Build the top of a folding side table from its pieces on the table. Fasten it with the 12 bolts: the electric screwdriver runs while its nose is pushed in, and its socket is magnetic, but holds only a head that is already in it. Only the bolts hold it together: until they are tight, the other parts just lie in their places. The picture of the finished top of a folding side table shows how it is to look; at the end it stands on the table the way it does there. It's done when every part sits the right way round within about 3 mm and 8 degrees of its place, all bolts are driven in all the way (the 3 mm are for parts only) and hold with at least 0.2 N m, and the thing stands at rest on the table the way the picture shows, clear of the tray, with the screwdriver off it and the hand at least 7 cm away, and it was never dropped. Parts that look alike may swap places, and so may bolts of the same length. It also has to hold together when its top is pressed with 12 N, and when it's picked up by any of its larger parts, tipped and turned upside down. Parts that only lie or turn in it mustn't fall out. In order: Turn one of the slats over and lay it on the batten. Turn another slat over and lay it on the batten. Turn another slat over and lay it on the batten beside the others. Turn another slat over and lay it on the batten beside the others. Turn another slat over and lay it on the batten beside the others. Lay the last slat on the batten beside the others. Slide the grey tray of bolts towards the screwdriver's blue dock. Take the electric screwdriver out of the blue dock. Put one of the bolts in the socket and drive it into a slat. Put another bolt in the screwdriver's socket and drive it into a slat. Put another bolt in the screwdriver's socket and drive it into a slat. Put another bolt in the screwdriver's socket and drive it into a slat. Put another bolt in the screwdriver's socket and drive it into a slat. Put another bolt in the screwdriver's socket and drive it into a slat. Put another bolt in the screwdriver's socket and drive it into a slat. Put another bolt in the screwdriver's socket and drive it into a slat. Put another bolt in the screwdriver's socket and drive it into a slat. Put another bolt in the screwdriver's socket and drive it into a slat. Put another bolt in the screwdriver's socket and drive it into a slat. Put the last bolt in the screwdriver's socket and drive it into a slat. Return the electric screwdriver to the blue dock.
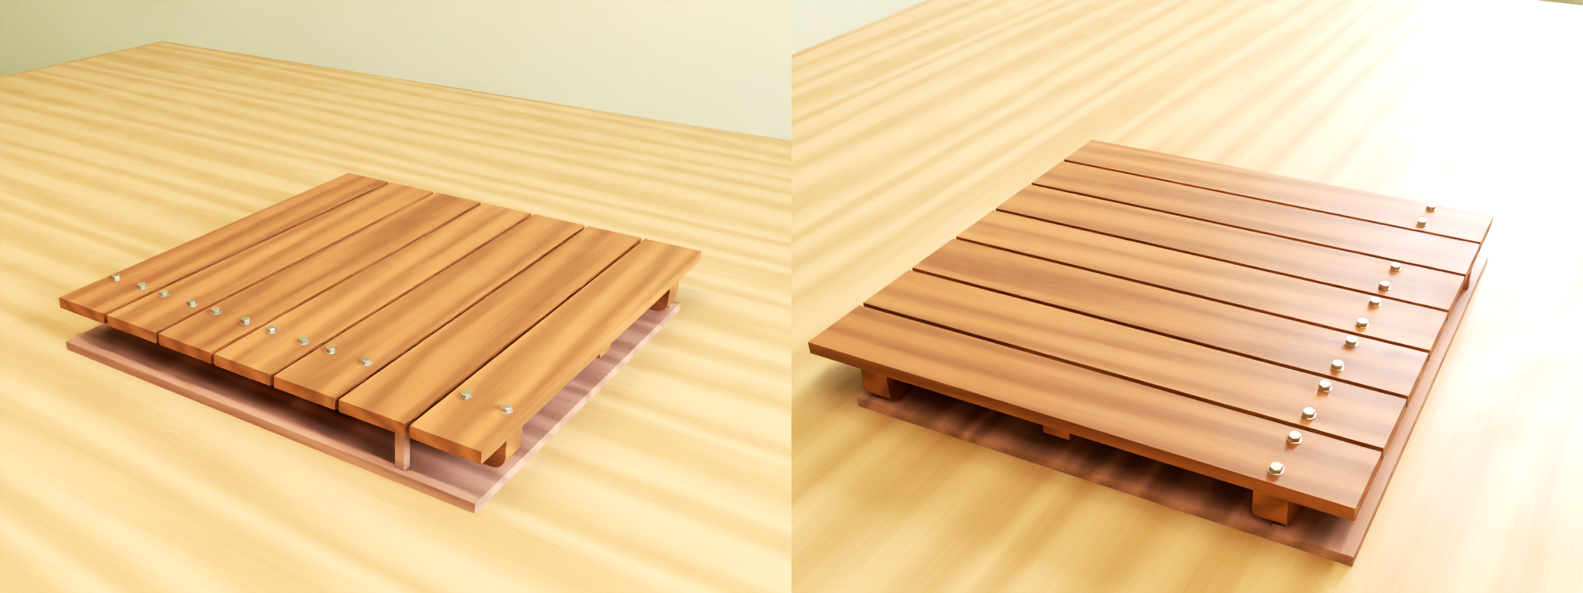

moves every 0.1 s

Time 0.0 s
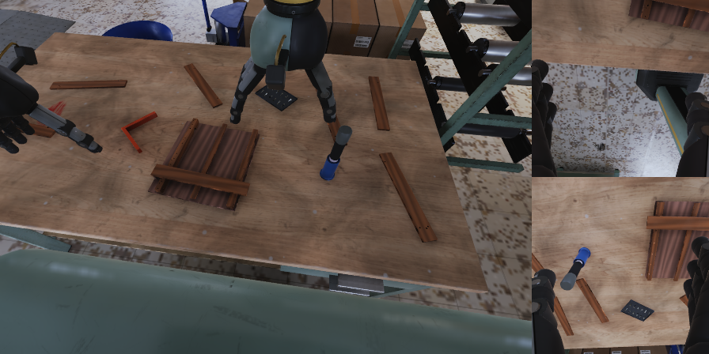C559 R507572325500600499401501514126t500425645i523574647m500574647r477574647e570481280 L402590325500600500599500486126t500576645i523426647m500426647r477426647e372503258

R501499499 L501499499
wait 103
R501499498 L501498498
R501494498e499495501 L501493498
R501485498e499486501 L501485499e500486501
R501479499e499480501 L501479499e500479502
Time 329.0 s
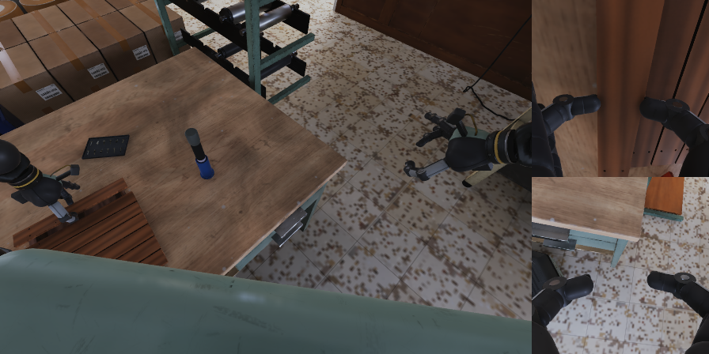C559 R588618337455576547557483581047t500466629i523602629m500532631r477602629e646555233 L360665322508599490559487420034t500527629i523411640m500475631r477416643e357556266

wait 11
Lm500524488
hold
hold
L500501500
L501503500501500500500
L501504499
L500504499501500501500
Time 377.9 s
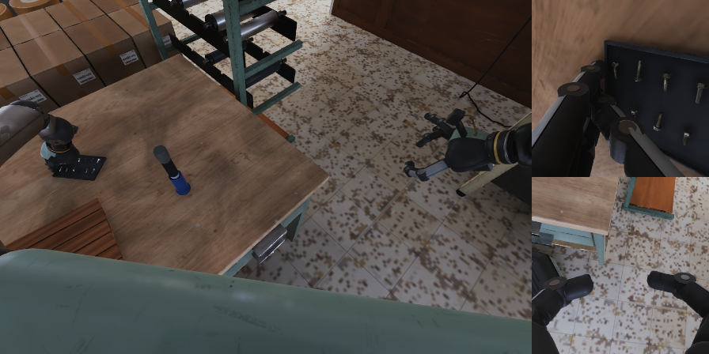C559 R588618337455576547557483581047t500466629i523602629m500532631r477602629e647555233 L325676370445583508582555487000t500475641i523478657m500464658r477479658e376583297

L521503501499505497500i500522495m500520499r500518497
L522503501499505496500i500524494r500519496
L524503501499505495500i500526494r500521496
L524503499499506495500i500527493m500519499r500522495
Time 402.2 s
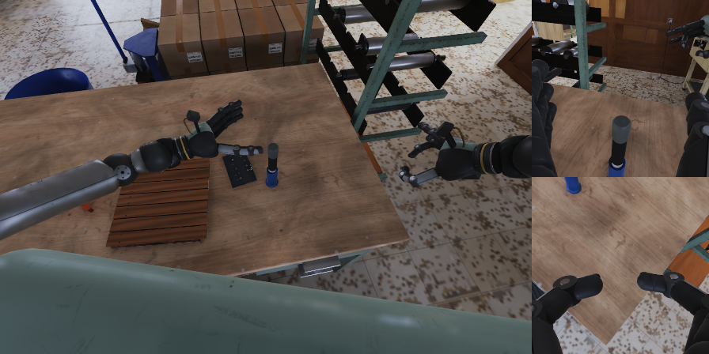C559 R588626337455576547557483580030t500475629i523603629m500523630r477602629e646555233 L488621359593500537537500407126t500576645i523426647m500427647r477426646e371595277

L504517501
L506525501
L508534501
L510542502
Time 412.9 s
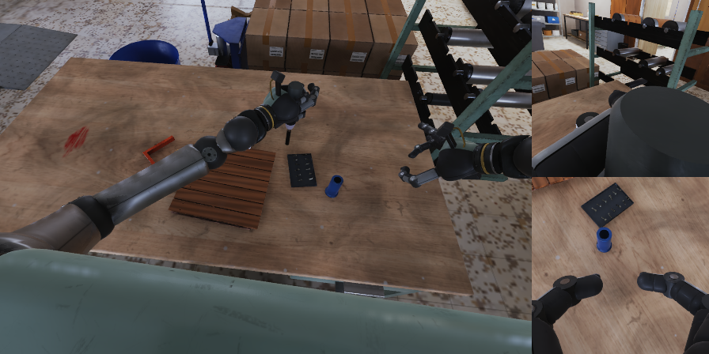C559 R588626337455576547557483581030t500475629i523603629m500523630r477602629e647555233 L530604380575499566566497425000t500498638i523531554m500517579r477534549e410619296

Lm500492443 B500503512
Lm500494441 B501505518
Lm500494442 B502510535
Lm500490441 B502515550
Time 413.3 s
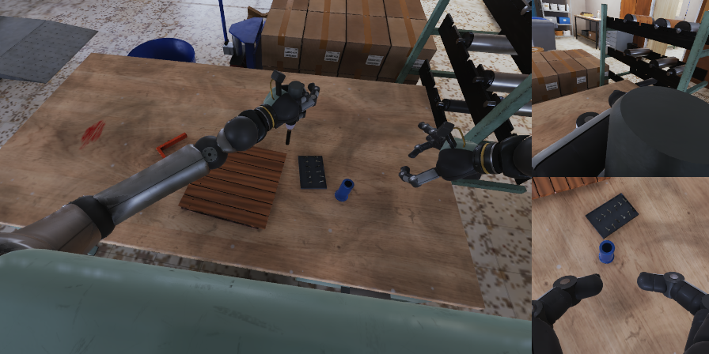C559 R587627337455575548557484580030t500475629i523603629m500523630r477602629e644555234 L530604381575500566566498425000t500498638i523531554m500517579r477534549e407619297

Lm500490442 B502518560
Lm500495442 B503519563
Lm500491441 B503519561
Lm500491442 B502516553
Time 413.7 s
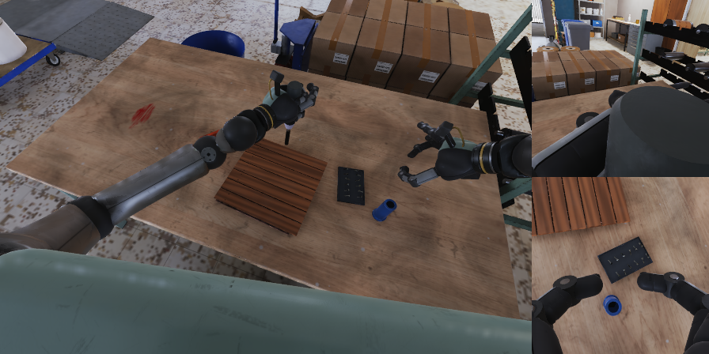C559 R588626337455576547557483581030t500475629i523603629m500523630r477602629e646555232 L530605380575500566566497425000t500498638i523531554m500517579r477534549e410619296

Lm500492443 B501512541
Lm500491441 B501506524
Lm500492443
Lm500493440
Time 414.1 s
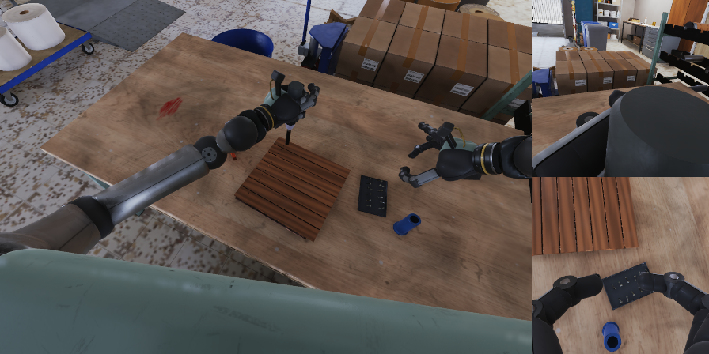C559 R588626337456576547557483581030t500475629i523603629m500523630r477602629e647555233 L530604380575499566566497425000t500498638i523531554m500517579r477534549e410619296

Lm500493441
Lm500492443
Lm500494441
Lm500494442
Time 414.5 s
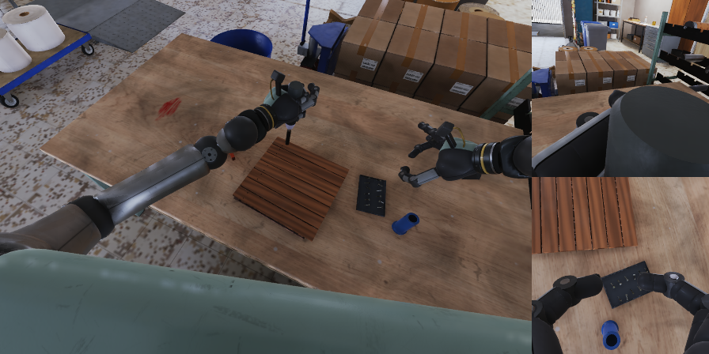C559 R588626337455576547557483580030t500475629i523603629m500523630r477602629e645555233 L530605380575500566566498425000t500498638i523531554m500517579r477534549e409619297

Lm500490441
Lm500490442
Lm500495442
Lm500491441
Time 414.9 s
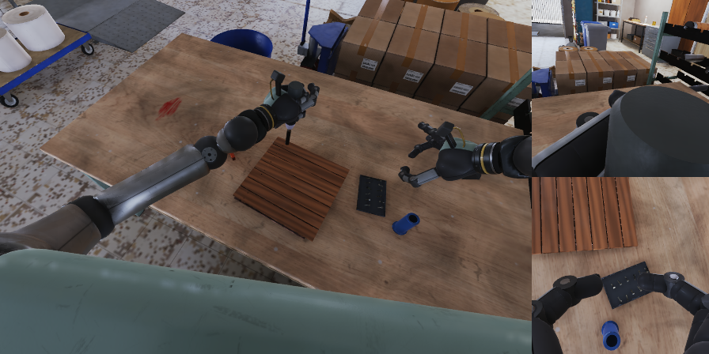C559 R588626337455576547557483581030t500475629i523603629m500523630r477602629e646555233 L530605380575500566566498425000t500498638i523531554m500517579r477534549e409619296

Lm500491442
Lm500492443
Lm500491442
Lm500492443
Lm500493440
Lm500493441
Lm500492443
Lm500494441
Lm500494442
Lm500490441
Lm500490442
Lm500495442
Lm500491441
Lm500490442
Lm500492443
Lm500491441
Lm500488439
Lm500488440
R499498498t500501499m500499500 Lm500491443
R501495496t500503499i500496503m500496499r500498502 Lm500489437
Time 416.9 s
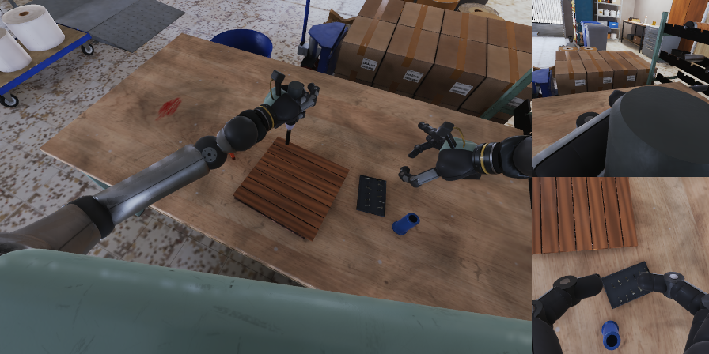C559 R588626337455576547557483581030t500475629i523603629m500523630r477602629e646555233 L530605380575500566566498425000t500498638i523531554m500517579r477534549e409619296

R505490493500500499500i500494505r500496504 Lm500480434
R510487490499499497500t500503499i500494505r500495504 Lm500481435
R512495493496498494500i500494505r500494505 Lm500489437
R508516504493496489500t500502500i500494505m500498500r500494505 Lm500486435
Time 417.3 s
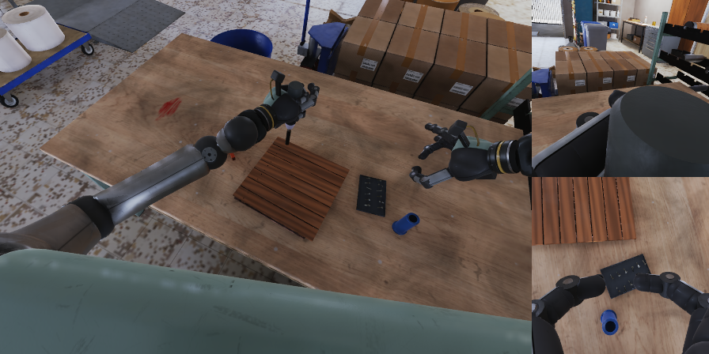C559 R591623334457578546556483581024t500478628i523597633m500519629r477598633e646555231 L530604380575500566566498425000t500498638i523531554m500517579r477534549e409619297

R504536514490494484500t500502500i500493505r500494505 Lm500477433
R502544518489494482500t500502500m500498500r500494504 Lm500488439
R502544518489494483500t500503500m500498500r500498502 Lm500484438
R501544516489493483500t500500501i500512491m500501501r500508493e481505563 Lm500481436
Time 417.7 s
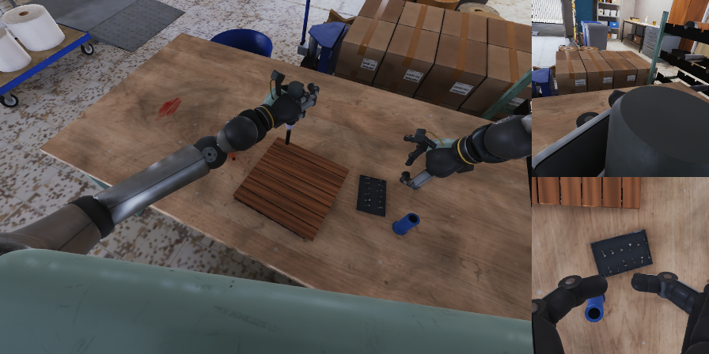C559 R594639340473591531545484588020t500479628i523590639m500517629r477591638e643557254 L530605381575500567566498425000t500498638i523531554m500517579r477534549e409619296

R501543515489493483500r500510492 Lm500479432e501500501
R501541514489494484500m500502501r500509492e471508560 Lm500475434
R501539513489494486500r500506495 Lm500476435
R501531513492495490500 Lm500477433
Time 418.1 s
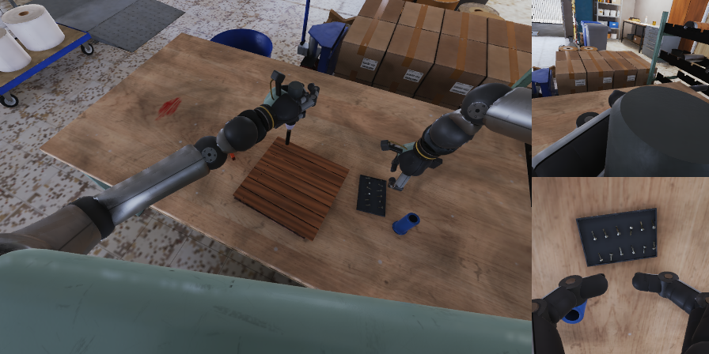C559 R596660347495599510531492595021t500479629i523602630m500518630r477601630e631560279 L530604380575500567566498425000t500498638i523531554m500517579r477534549e409619296

R500529507495497493500 Lm500478435
R500522502498499496500 Lm500474437
R500517499 Lm500475438
R500511498 Lm500472439
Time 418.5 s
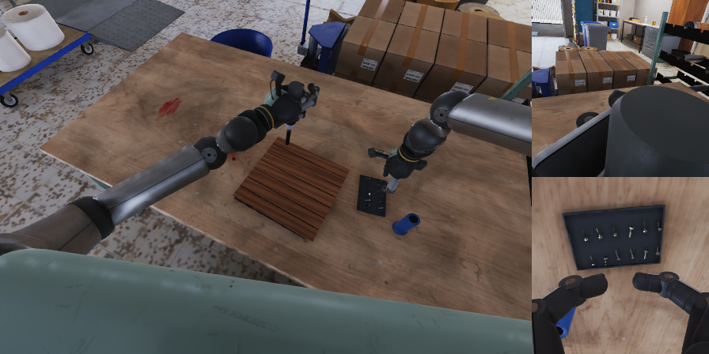C559 R596671349501600505528495596021t500479629i523602630m500519630r477603629e625565287 L530604380575500566566498425000t500498638i523531554m500516579r477534549e409619296

R499506499 Lm500474440
Lm500474438
Lm500474439
Lm500473442
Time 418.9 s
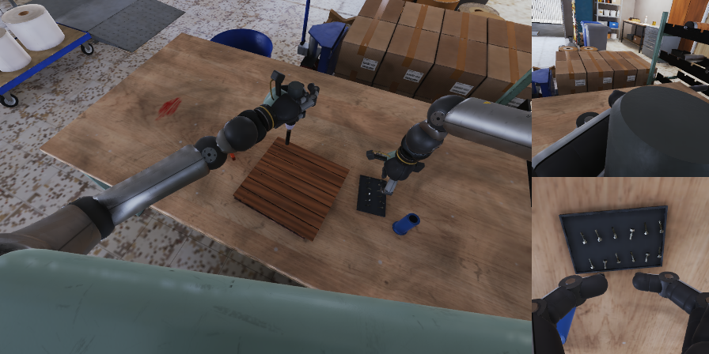C559 R596673349501600505528495596021t500479629i523602630m500519630r477603629e625566287 L530605380575500566566498425000t500498638i523531554m500516579r477534549e409619296

Lm500473439
Lm500474439
hold
Lm500471440
Lm500472440
Lm500473441
hold
Lm500471441
hold
Lm500472442
Lm500473442
Lm500473439
hold
Lm500474440
Lm500471441
Lm500472440
Lm500472441
Lm500473441
Lm500473438
hold
Lm500474439
hold
Lm500471440
Lm500472440
Lm500473441
hold
Lm500471441
hold
Lm500472442
Lm500473442
Lm500473439
hold
Lm500474440
Lm500471441
Lm500472440
Lm500472441
Lm500473441
Lm500473438
hold
Lm500474439
hold
Lm500471440
Lm500472440
Lm500473441
hold
Lm500471441
hold
Lm500472442
Lm500473442
Lm500473439
hold
Lm500474440
Lm500471441
Lm500472441
hold
Lm500473441
Lm500473438
hold
Lm500474439
hold
Lm500471440
Lm500472440
Lm500473441
hold
Lm500471441
hold
Lm500472442
Lm500473442
Lm500473439
hold
Lm500474440
Lm500471441
Lm500472441
hold
Lm500473441
Lm500473438
hold
Lm500474439
Lt500485493
Lm500471440
Lm500472440
Lm500473441
hold
Lm500471441
hold
Lm500472442
Lm500473442
Lm500473439
hold
Lm500474440
Lm500471441
Lm500472441
hold
Lm500473441
Lm500473438
hold
Lm500474439
hold
Lm500471441
Lm500472440
Lm500473441
hold
Lm500471441
hold
Lm500472442
Lm500473442
Lm500473439
Lm500474439
Lm500473442
Lm500473439
R500501500500501500500t500501500m500499501
R500504501500505500500 Lm500474440
R500509504500511500500t500504500m500497500 Lm500471441
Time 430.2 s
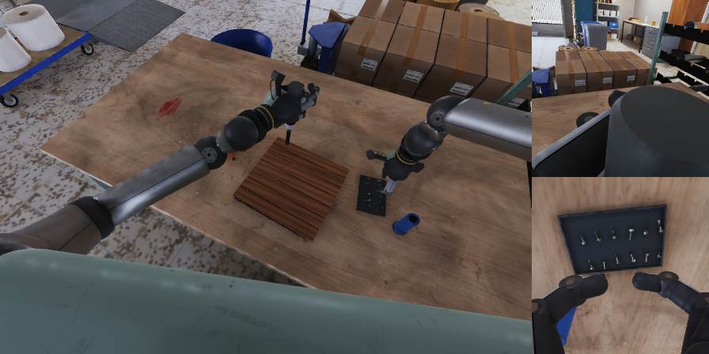C559 R596674350501600505531495595021t500480629i523602630m500518631r477603629e624567287 L530605380575500566566498425000t500498638i523531554m500516579r477534549e409619296

R501515508500518500500t500501499m500498499r500499501e488510511 Lm500472441
R501520510500521500500t500503499i500498502m500496498r500495504
R500522509500521499500i500495504m500496498r500494505 Lm500473441
R499520506501516499500t500502499i500494505r500494505 Lm500473438
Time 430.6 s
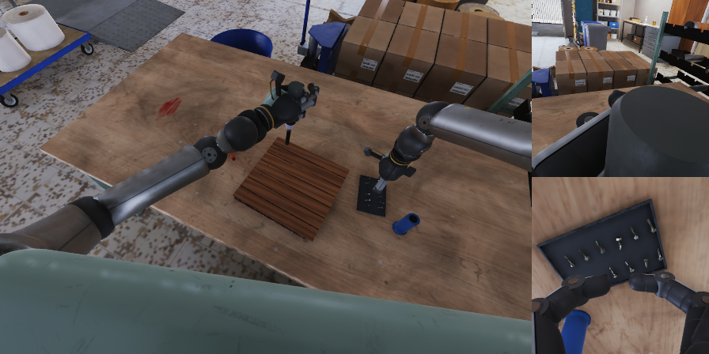C559 R597682354503600503557496582014t500482628i523601631m500515629r477599632e619572292 L530605380575500566566498425000t500498638i523531554m500516579r477534549e409619296

R499516503501508500500t500502499i500495504r500494505
R500512500i500494504m500498500r500494505 Lm500474439
R499507499t500502500i500495504r500493505
R500503498t500502500i500495504m500498500r500496503 Lm500471441
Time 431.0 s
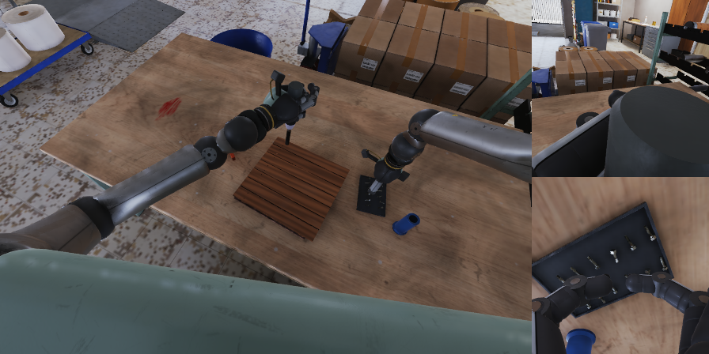C559 R597688355503600504563495578010t500484628i523593636m500512629r477593637e616576293 L530604380575500566566498425000t500498638i523531554m500516579r477534549e409619296

R500500499t500502500i500495503r500498501 Lm500472440
Rt500502500i500499500m500498500r500498501 Lm500473441
R499499499t500502500
Ri500498501m500498500r500497501 Lm500471441
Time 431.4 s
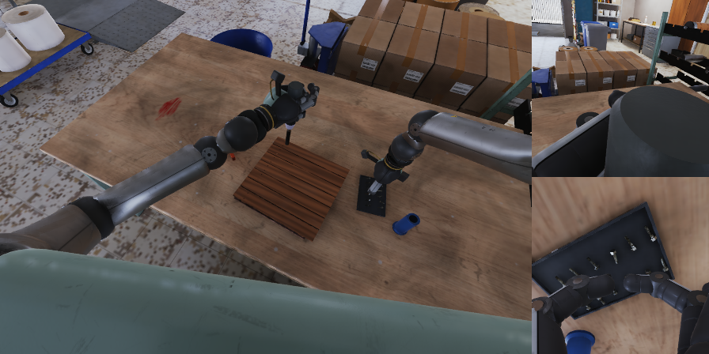C559 R597689355503600504563495578006t500486628i523591638m500510629r477589639e617576293 L530605380575500566566498425000t500498638i523531554m500516579r477534549e409619296

Rt500502500i500496502r500497501
Rm500498500r500498501 Lm500472442
Rt500502500 Lm500473442
Rm500498500 Lm500473439
Rt500500501i500516489m500502502r500516489 Lt500485492m500471441
Lm500472442
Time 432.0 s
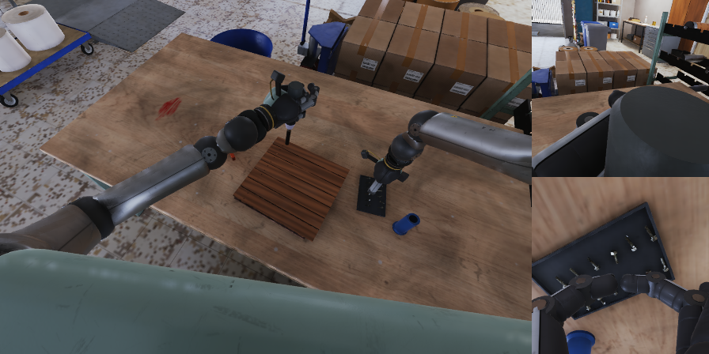C559 R597689355503600504563495578002t500488628i523587640m500508629r477587640e617576293 L530605380575500566566498425000t500498638i523531554m500516579r477534549e409619296

Rr500512491 Lm500473442
Rr500504496 Lm500473439
Rr500502498 Lm500471441
R500499499500501500500 Lm500472442
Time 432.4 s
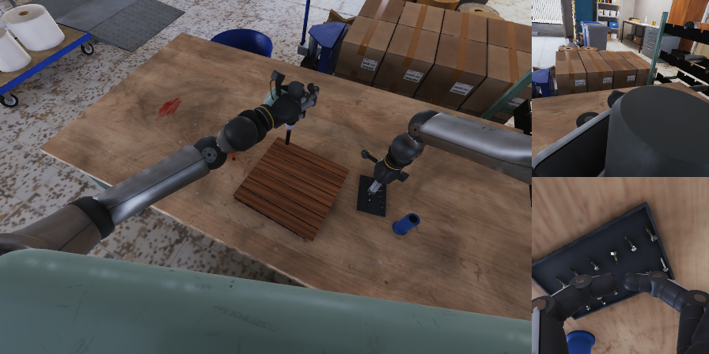C559 R597689355503600504563495578005t500488629i523602630m500510631r477602630e616576293 L530605380575500566566498425000t500497637i523531554m500516579r477534549e409619296

Lm500473442
Lt500486494m500473439
Lm500471441
Lm500472442
Lm500473442
Lm500473439
Lm500471441
Lm500472442
Lm500473442
Lm500473439
Lm500471441
Lm500472442
Lm500473442
Lm500473439
Lm500471441
Lm500472442
Lm500473442
Lm500473439
Lm500471441
Lm500472442
Lm500473442
Lm500473439
Lm500471441
Lm500472442
Lm500473438
Lm500471441
Lm500472441
Lm500473441
R498500499500499500500 Lm500473438
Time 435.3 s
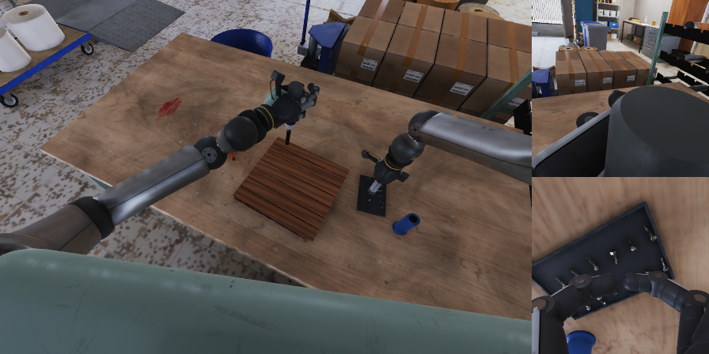C559 R597689355503600504563495577005t500488629i523602630m500510631r477603629e616577293 L530605380575500566566498425000t500498638i523531554m500516579r477534549e409619296

R498503499499498501500 Lm500471441
R498504499498498501500 Lm500472441
R498504500499498501500 Lm500473441
R498504500499498501500 Lm500473439
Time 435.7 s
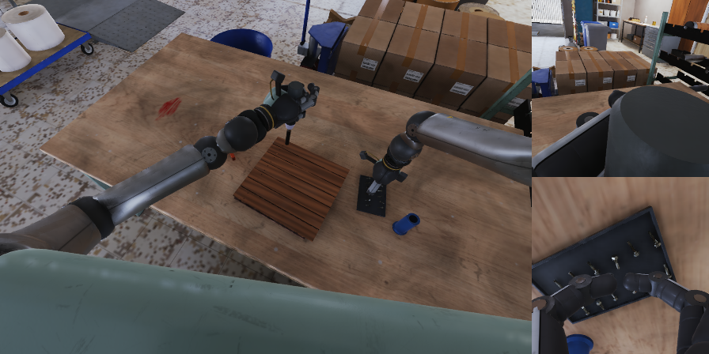C559 R597691355501600502561498579005t500488629i523602630m500510631r477603629e615578294 L530605380575500566566498425000t500498638i523531554m500516579r477534549e409619296

R498504499499498501500 Lm500471441
R498504498499498501500 Lm500472441
R498505498 Lm500473441
R499505499499499500500 Lm500473439
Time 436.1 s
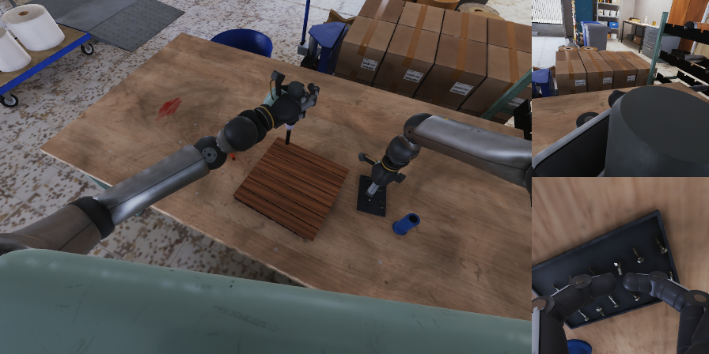C559 R596694355500600500559500581005t500488629i523602630m500510631r477603629e613579295 L530604380575500566566498425000t500498638i523531554m500516579r477534549e409619296

R499504500 Lm500471441
R499503499 Lm500472441
Lm500473441
R500500499 Lm500473439
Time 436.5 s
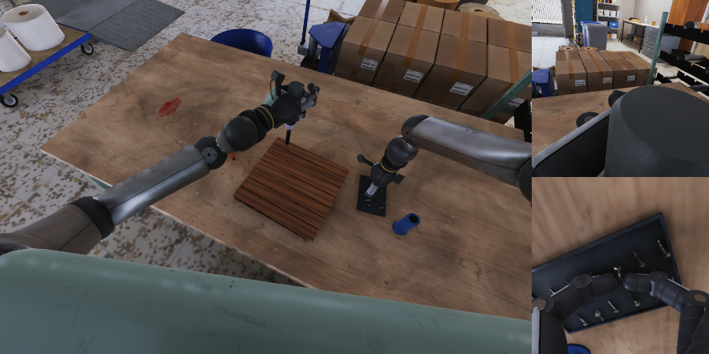C559 R596695355500600500559500581005t500488629i523602630m500510631r477603629e612580295 L530605380575500566566498425000t500498638i523531554m500516579r477534549e409619296

R500500499 Lm500471441
R499501499 Lm500472441
R499501499 Lm500473441
R499501499 Lm500473439
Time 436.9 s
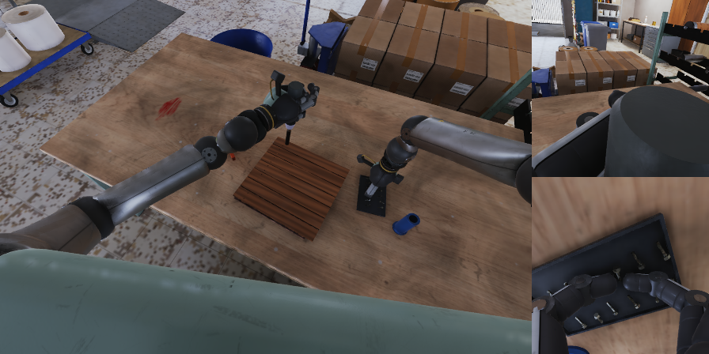C559 R596696355500600500559500581005t500488629i523602630m500510631r477603629e611581296 L530605380575500566566498425000t500498638i523531554m500516579r477534549e409619296

Lm500471441
R499501499 Lm500472441
Lm500473441
R499499499 Lm500473439
Lm500471441
R500499499 Lm500472441
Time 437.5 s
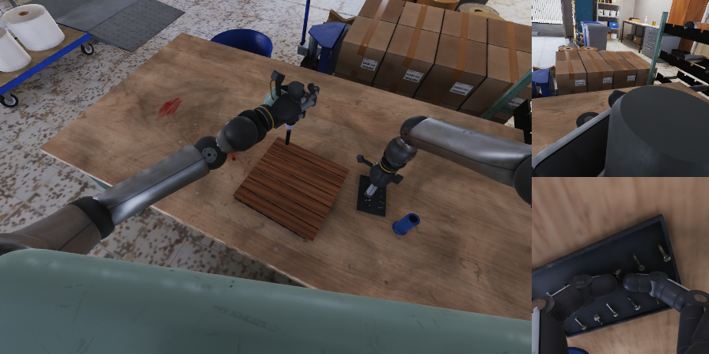C559 R596696355500600500559500581004t500488629i523602630m500510631r477603629e611581296 L530605380575500566566498425000t500498638i523531554m500516579r477534549e409619296

Lm500473441
Rm500501500 Lm500473439
Lm500471441
Lm500472441
Lm500473441
R499500498
R499501498 Lm500471441
Lm500472441
R500500499t500502500m500498500 Lm500473441
Rt500504500m500495500 Lm500474440
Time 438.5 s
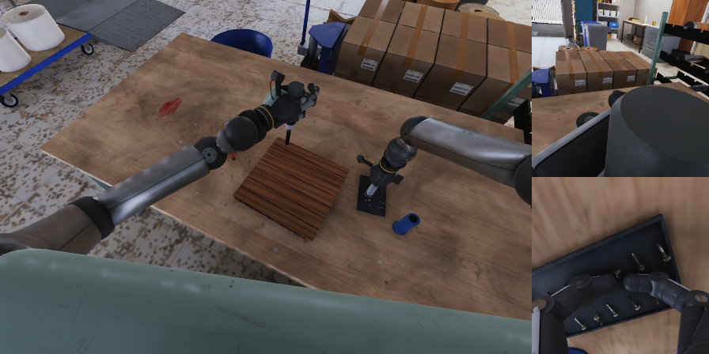C559 R596696355500600500559500581005t500488629i523602630m500511630r477603629e611581296 L530604380575500566566498425000t500498638i523531554m500516579r477534549e409619296

Lm500471441
Rt500504500m500496500 Lm500473439
Rt500504501m500497501 Lt500485492m500474439
Rt500500499m500498499r500498501 Lm500473442
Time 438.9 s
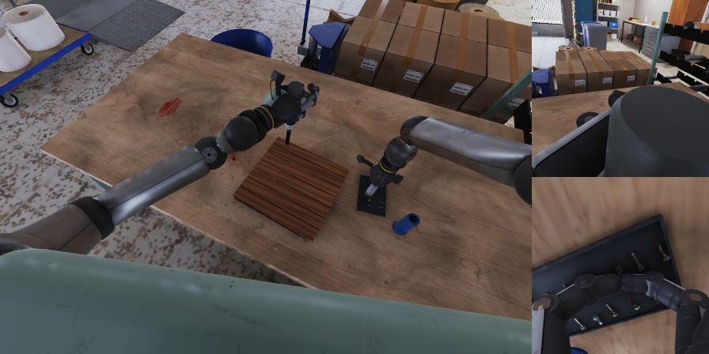C559 R596696355500600500559500581000t500492629i523602630m500507631r477603629e611581296 L530604380575500566566498425000t500498638i523531554m500516579r477534549e409619296

Rt500502498i500497503m500495497r500494505 Lm500473439
Ri500493506m500494496r500494505e499516494 Lt500485493
R499500498t500503498i500492506m500494497r500494505 Lm500474439
Ri500493506r500494505 Lm500473442
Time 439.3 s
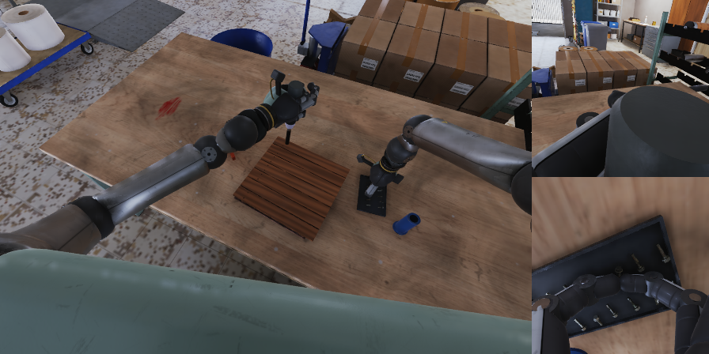C559 R596696355500600500559500581000t500491628i523597634m500506630r477597633e611584294 L530604380575500566566498425000t500498637i523531554m500516579r477534549e409619296

Ri500494505r500494505 Lm500473439
Ri500493505r500493505
Lm500474440
Ri500494504r500493505 Lm500471441
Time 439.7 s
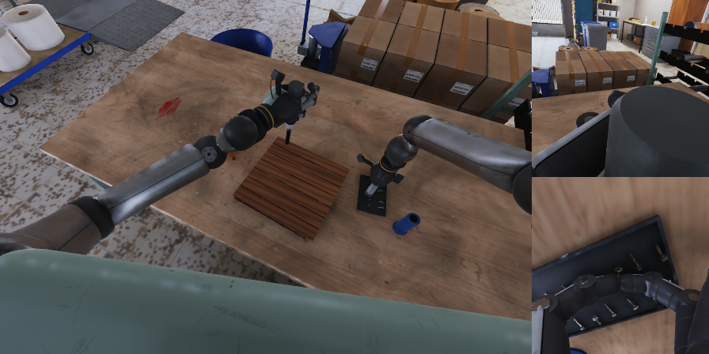C559 R596696356500600501559499581000t500491628i523593637m500506630r477594636e612584294 L530604380575500566566498425000t500498638i523531554m500516579r477534549e409619296

Rr500493504 Lm500473439
Rr500493504 Lm500474440
Rr500493504 Lm500473442
Rr500493504 Lm500473439
Lm500474439
Rr500493504 Lt500486493m500473442
Lm500473439
Rr500493504 Lt500486494
Lm500474439
Lm500473442
Lm500473439
Lm500474439
Lm500473442
Lt500485493m500473439
hold
Lm500471441
Lm500472442
Lm500473439
Lm500471441
Lm500472441
Lm500473441
Lt500485492m500471441
Lm500472441
Lm500473439
Lt500485493m500474440
Lm500473442
Lm500473439
Lm500471441
Lm500472442
Lm500473441
Lm500471441
Lm500472441
Lm500473441
Lm500474440
Lm500471441
Lm500473439
Lm500474440
Lm500473442
Lm500473439
Lm500471441
Lm500472441
Lm500473441
Lm500471441
Lm500472441
Lm500473439
Lm500474440
Lm500473442
Lm500473439
Lm500471441
Lm500472442
Lm500473441
Lm500471441
Lm500472441
Lm500473441
Lm500474440
Lm500471441
Lm500473439
Lm500474440
Lm500473442
Lm500473439
Lm500471441
Lm500472441
Lm500473441
Lm500471441
Lm500472441
Lm500473439
Lm500474440
Lm500473442
Lm500473439
Lm500471441
Lm500472442
Lm500473442
Lm500471441
Lm500472441
Lm500473441
Lm500474440
Lm500471441
Lm500473439
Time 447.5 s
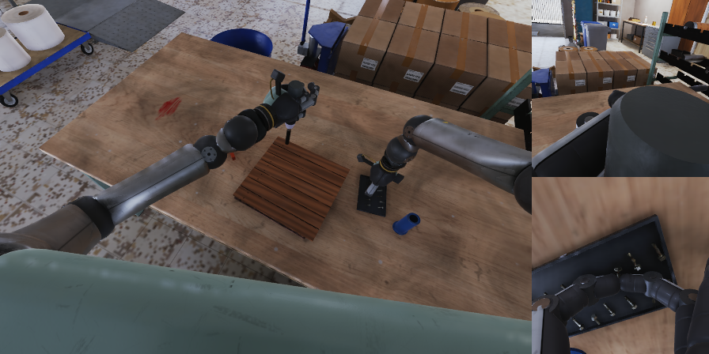C559 R597695356501600502559498581000t500491628i523591639m500506630r477590638e612584293 L530604380575500566566498425000t500498638i523531554m500516579r477534549e409619296

R498498496 L500499498m500474440
R498494496 L501499498m500473442
R499486497r500493504 L503499497m500473439
R499477498r500493504 L504499496m500471441
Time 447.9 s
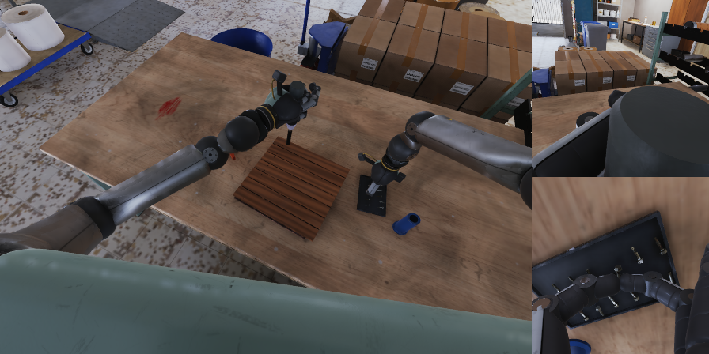C559 R596691355500600500559500581000t500491628i523586642m500506630r477584642e613583293 L531604380575500566566498425000t500498638i523531554m500516579r477534549e410619296

R494471500504501506500r500494503 L505500495m500472441
R486469500509501512500r500495502 L507501494m500473441
R480473498512500517500 L509501493m500471441
R476479498515500521500e529498463 L511501491m500472441
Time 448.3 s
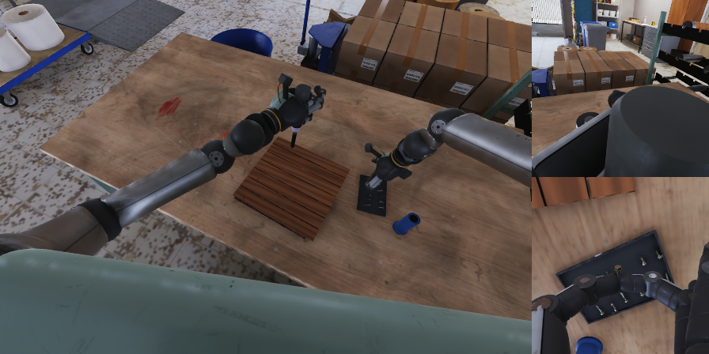C559 R589680356481597514559499581000t500491628i523585643m500506630r477578645e624579283 L535605378575499566566498425000t500498638i523531554m500516579r477534549e412621296

R475483499517501522500 L513502491500500500500m500473439
R474483499517501523500 L513503491m500474440
R474484499517500523500 L513503491t500486494m500473442
R474483500518500523500 L513502491m500473439
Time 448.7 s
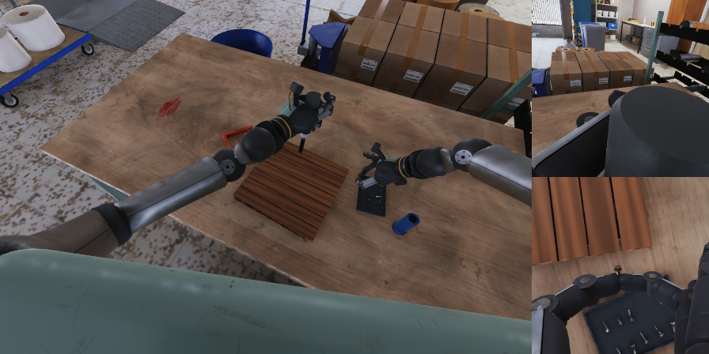C559 R577673356452580537560499580000t500491628i523585643m500505630r477578645e634581267 L541607374575499566566498425000t500498638i523531554m500516579r477534549e417624294

R473484499518501523500 L513502491m500471441
R473484499517501523500 L511501492t500485493m500472442
R473485500517501523500 L509501493m500473442
R474485500517500523500e494521489 L508501493500500500500m500471441
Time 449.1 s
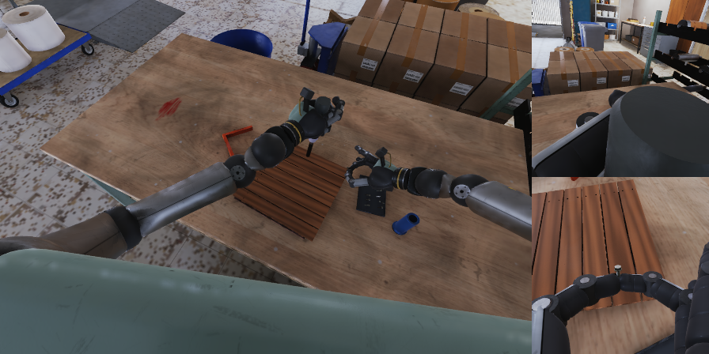C559 R566666357431549554561500579000t500492628i523585643m500505630r477578645e635587256 L546608371575499566566498425000t500499638i523531554m500516579r477534549e422626294

R473486500517500523500 L508501493m500472441
R473486500517501522500 L507500494m500473441e507501502
R475489501515501519500 L505500496m500474440
R474490503513500517500 L504500496m500471441
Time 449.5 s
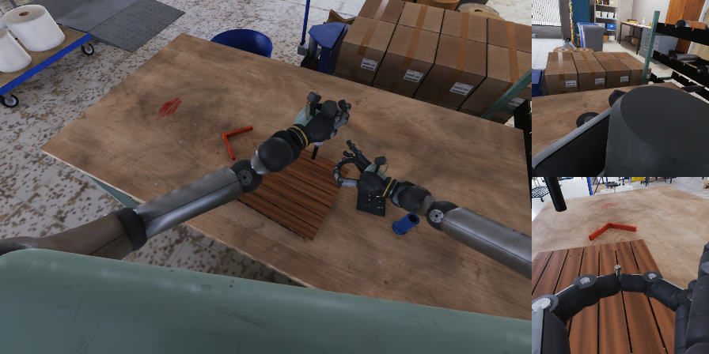C559 R555659358422513561561500579000t500492628i523585643m500505630r477578645e630598253 L549609369575498566566498425000t500499638i523531554m500516579r477534549e425627293

R477493506509500512500 L503500496m500473439
R480497509 L502500497m500474440
R484499509502501502500 L502499498m500473442
R490500506 L501499498t500484492m500473439
